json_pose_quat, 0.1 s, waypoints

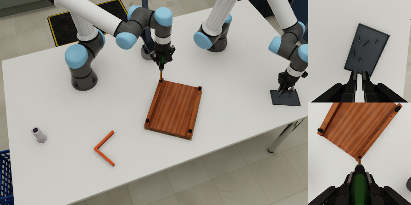R 253 -24 213, -1 0 -100, 1 -100 0, 28. L 551 548 73, 0 0 -100, 100 -8 0, 10. Camera 1102 -385 1228, -52 19 -83, 35 94 0
{"right": {"position": [0.253, -0.024, 0.213], "rotation": [0.002, 1.000, 0.003, -0.007], "gripper": 0.028}, "left": {"position": [0.551, 0.548, 0.073], "rotation": [0.002, 0.736, 0.677, 0.001], "gripper": 0.010}}

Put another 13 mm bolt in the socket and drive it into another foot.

{"right": {"rotation": [-0.002, 1.000, 0.003, -0.006], "gripper": 0.000}, "left": {"rotation": [0.000, 0.736, 0.677, -0.002]}}
